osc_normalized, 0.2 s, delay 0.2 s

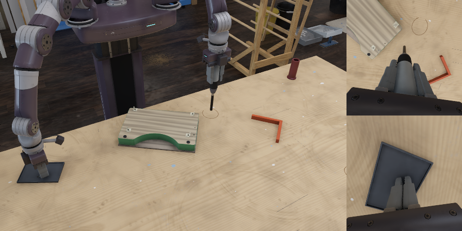R 416 -497 17, 0 0 -100, 99 10 0, 6. L 471 189 252, -1 0 -100, 0 100 0, 32. Base. Camera 1332 -429 899, -70 36 -62, 46 89 -1

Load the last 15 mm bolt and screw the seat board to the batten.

[-0.014, 0.004, -0.002, 0.000, -0.001, -0.043, 1.00, 0.000, 0.000, 0.000, 0.000, 0.000, 0.000, 0.53, 0.000, 0.000, 0.000]
